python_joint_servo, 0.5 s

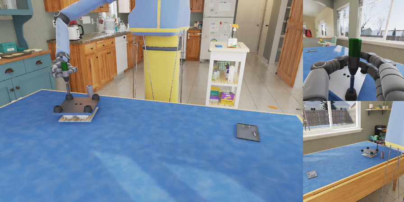R joints 19 69 -63 101 26 25 149, 723 -346 218, 71 71 1, 71 -71 0, 25, tips 0 -23 175, 15 25 177, -15 24 177. Torso joints 868. Base. Camera 1708 462 522, -89 -27 -38, -29 96 0
arm.servo_j([0.324, 1.199, -1.104, 1.771, 0.451, 0.439, 2.594])
arm.gripper.move(0.025)
arm.move_thumb(0.000, -0.023, 0.175)
arm.move_index(0.015, 0.025, 0.177)
arm.move_middle(-0.015, 0.024, 0.177)
torso.move(0.868)
base.move(0.000, 0.000, 0.000)

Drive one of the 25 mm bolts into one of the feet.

arm.servo_j([0.320, 1.192, -1.105, 1.761, 0.452, 0.445, 2.592])
arm.gripper.move(0.011)
arm.move_thumb(0.000, 0.002, 0.164)
arm.move_index(0.015, 0.002, 0.168)
arm.move_middle(-0.015, 0.004, 0.169)
